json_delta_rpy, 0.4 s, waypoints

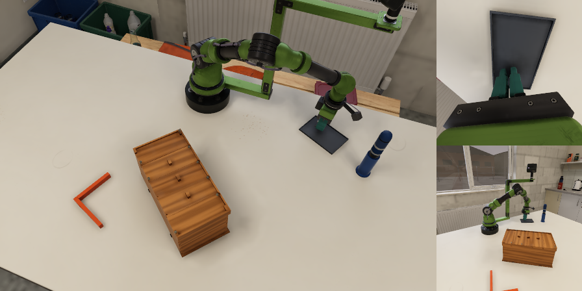R -4 437 23, -1 -7 -100, 98 -18 0, 10. Camera 871 370 1014, -54 -20 -82, -36 93 1

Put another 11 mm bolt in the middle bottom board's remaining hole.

{"arm": {"position": {"x": 0.1, "y": 2.1, "z": -8.6}, "rotation": {"roll": -0.1, "pitch": 0.0, "yaw": 0.7}, "grip": 0.00}}
